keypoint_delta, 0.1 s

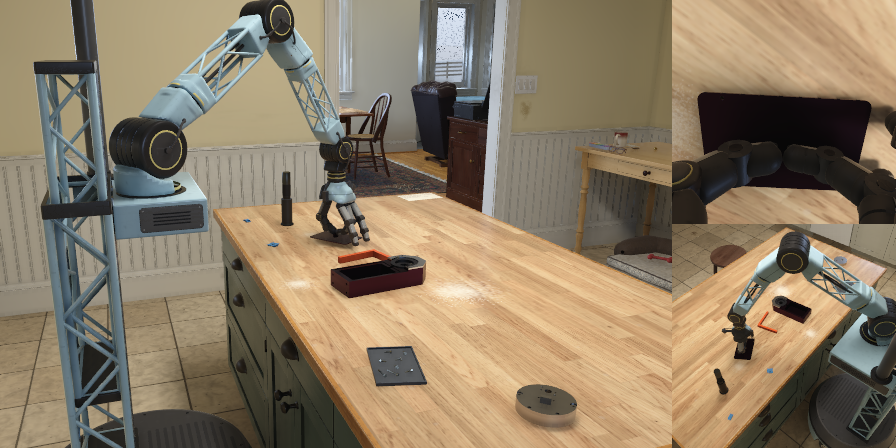R 3 574 1974, 1 100 0, 79 0 -61, 0, tips 0 -14 158, 30 97 175, 0 10 160, -30 97 175. Camera 1362, 0 26 96, 100 0 0

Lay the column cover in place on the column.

R500496499503500498495500503t500507495i500497501m500486492r500498500
